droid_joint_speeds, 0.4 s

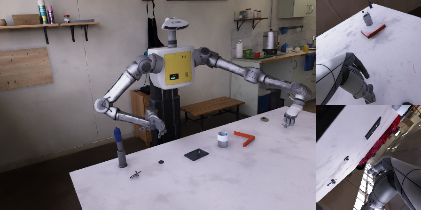R joints -16 51 -41 124 -67 -67 10, 430 -390 889, 57 -82 -1, 82 57 -10, 104, tips 9 -10 133, 25 109 136, 6 112 135, -11 113 132. L joints 46 49 -33 52 94 -85 -77, 653 461 788, -13 7 -99, -21 97 9, 8, tips 17 -33 122, 18 -68 124, 7 -47 80, -11 -44 72. Torso joints 727. Base. Camera 1564 -898 1427, -86 43 -29, 46 88 -7

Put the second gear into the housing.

[0.00, 0.00, 0.00, 0.00, 0.00, 0.00, 0.00, 0.00, 0.000, 0.000, 0.000, 0.000, 0.000, 0.000, 0.000, 0.000, 0.000, 0.000, 0.000, 0.000, 0.02, -0.01, 0.00, -0.05, -0.01, -0.01, -0.09, 0.92, 0.000, 0.000, 0.000, 0.000, 0.000, 0.000, 0.000, 0.000, 0.000, 0.000, 0.000, 0.000, 0.000, 0.000, 0.000, 0.000]
